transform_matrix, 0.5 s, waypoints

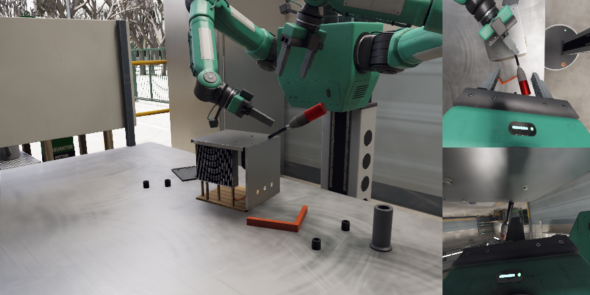R 490 109 235, -51 70 -50, -79 -61 -5, 0. L 481 180 377, 4 -35 -93, -97 21 -12, 70. Camera 1343 864 438, -64 -73 -24, -75 67 -3
right matrix: 0.336 -0.790 -0.513 0.490 -0.369 -0.612 0.700 0.109 -0.867 -0.046 -0.497 0.235; gripper: 0.000
left matrix: -0.237 -0.970 0.044 0.481 -0.913 0.207 -0.352 0.180 0.333 -0.124 -0.935 0.377; gripper: 0.070

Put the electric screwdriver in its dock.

right matrix: 0.336 -0.790 -0.514 0.490 -0.369 -0.612 0.700 0.109 -0.867 -0.046 -0.497 0.235
left matrix: -0.163 -0.979 0.118 0.461 -0.769 0.051 -0.637 0.252 0.618 -0.195 -0.761 0.360
